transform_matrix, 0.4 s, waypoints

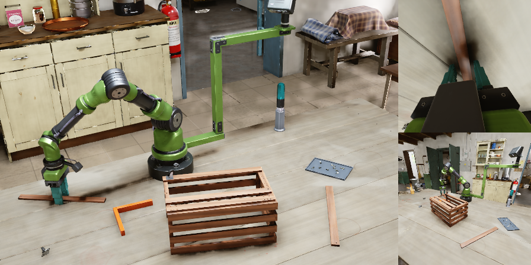R -1 -407 13, 0 1 -100, -85 53 0, 42. Camera 1514 -548 981, -81 36 -46, 42 90 -4
matrix: -0.533 -0.846 0.004 -0.001 -0.846 0.533 0.008 -0.407 -0.009 0.001 -1.000 0.013; gripper: 0.042

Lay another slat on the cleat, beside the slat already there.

matrix: -0.533 -0.846 0.004 0.000 -0.846 0.533 0.008 -0.407 -0.009 0.001 -1.000 0.013; gripper: 0.004
